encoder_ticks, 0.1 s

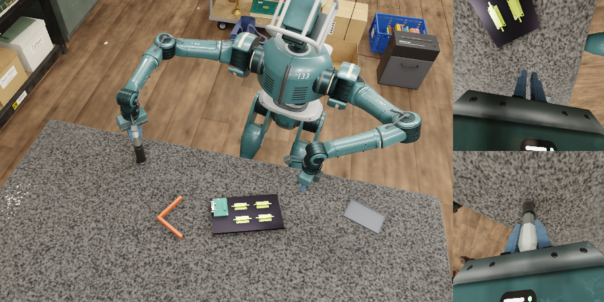R joints 107 66 -114 74 -81 84 -49, 488 -491 176, 0 -1 -100, 83 -56 0, 27. L joints 115 48 -120 113 -79 74 -36, 420 208 171, 0 0 -100, -100 10 0, 10. Torso joints 360. Base. Camera 1258 232 1359, -57 -24 -79, -42 91 3
3269,2797,753,2894,1122,3008,1488,27,3353,2593,686,3332,1153,2889,1634,10,360,0,0,2048

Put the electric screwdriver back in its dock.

3270,2796,754,2892,1125,3009,1486,0,3353,2593,686,3333,1152,2889,1633,10,360,0,0,2048
